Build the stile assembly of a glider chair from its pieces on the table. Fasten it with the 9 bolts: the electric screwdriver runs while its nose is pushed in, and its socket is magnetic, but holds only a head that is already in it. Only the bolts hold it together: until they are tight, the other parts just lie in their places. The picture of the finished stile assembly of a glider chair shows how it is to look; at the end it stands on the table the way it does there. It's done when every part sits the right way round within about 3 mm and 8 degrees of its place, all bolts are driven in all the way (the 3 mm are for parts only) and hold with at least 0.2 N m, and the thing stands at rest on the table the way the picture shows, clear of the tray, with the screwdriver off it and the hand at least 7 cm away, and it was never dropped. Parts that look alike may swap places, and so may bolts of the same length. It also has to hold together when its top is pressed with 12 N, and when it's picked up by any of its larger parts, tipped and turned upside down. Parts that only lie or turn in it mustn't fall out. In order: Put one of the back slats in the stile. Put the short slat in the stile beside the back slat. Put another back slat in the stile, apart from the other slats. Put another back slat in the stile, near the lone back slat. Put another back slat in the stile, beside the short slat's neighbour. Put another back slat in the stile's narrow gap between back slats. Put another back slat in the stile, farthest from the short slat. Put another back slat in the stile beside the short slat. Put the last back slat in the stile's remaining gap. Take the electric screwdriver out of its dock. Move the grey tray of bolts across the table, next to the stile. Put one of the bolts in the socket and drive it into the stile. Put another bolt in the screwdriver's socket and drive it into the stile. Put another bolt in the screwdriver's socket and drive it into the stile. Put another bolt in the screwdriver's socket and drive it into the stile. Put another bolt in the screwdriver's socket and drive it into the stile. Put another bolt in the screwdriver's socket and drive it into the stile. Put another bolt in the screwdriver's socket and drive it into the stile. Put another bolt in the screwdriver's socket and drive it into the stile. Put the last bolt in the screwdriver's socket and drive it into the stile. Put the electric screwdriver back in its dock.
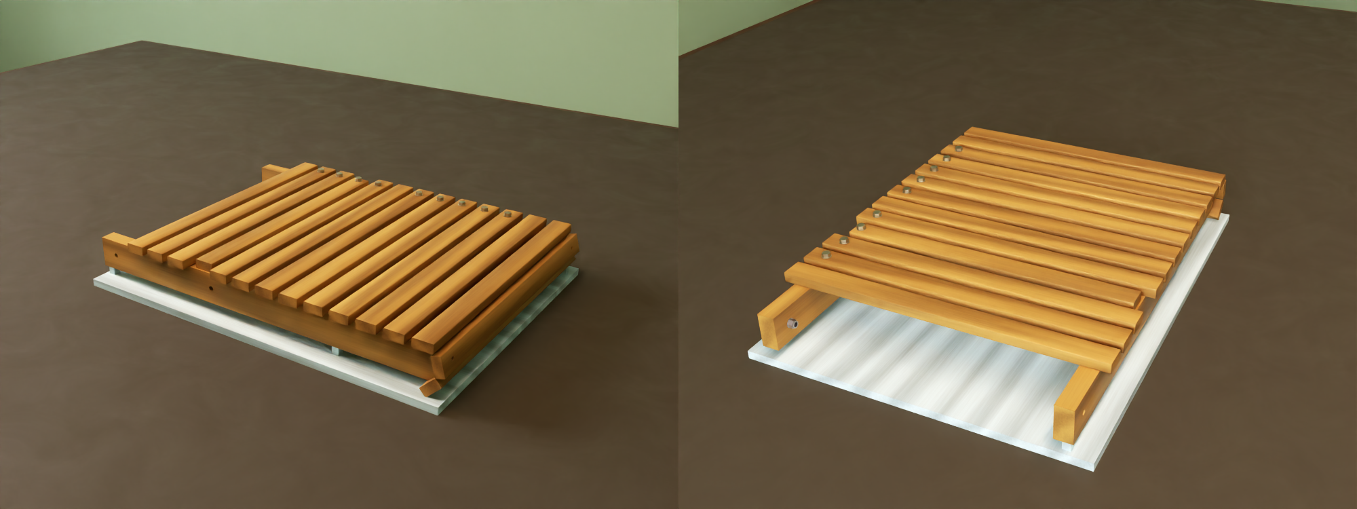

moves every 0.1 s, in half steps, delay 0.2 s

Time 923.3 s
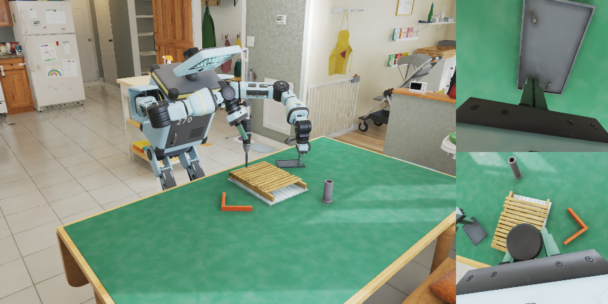C522 R521638632546586478456501410036e426606615 L597701699501600500501500600002e575614765

L494464498500500502500
L485454487496496506500
L472448474493494510500
L455448461491492515500
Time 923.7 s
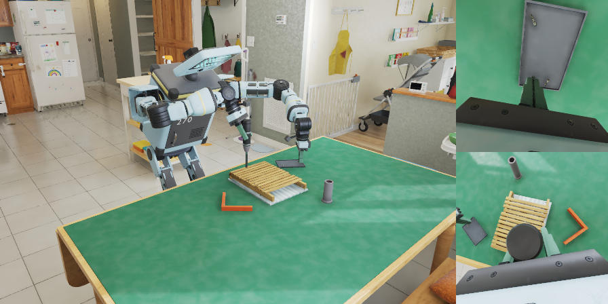C522 R521638632546586478456501410036e426606615 L597695698500600499501501600002e575611767

L442450448486490521500
R498496498 L434450439484488525500
R496492498 L430448437484486527500e497488482
R494490494e494496498 L428446437486486529500
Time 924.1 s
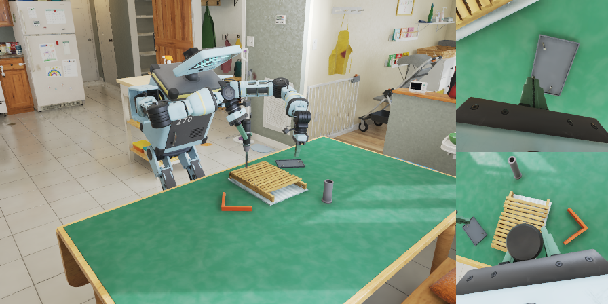C522 R521638632546586478456501410036e426606615 L588685690490599492495507600002e575609766

R492488493 L428446437486486529500e497494480
R491492489e492504495 L426458440486488529500
R493472487 L429454433484486529500e498496478
R485488485 L422478436488488533500
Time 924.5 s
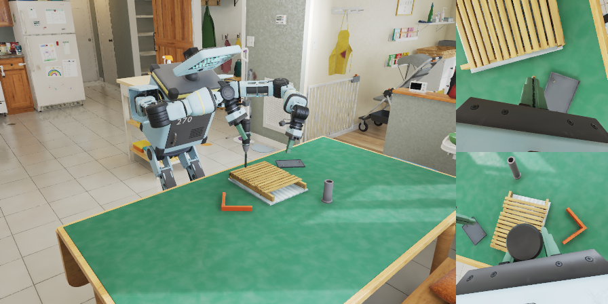C522 R520638631546586478456501410036e425606614 L573675677471594480482515597002e574608762

R487468481 L423470428486488533500
R484474479 L421482432487488535500
R484472477 L421482432487486535500e493522465
R484470475 L419484432487488535500
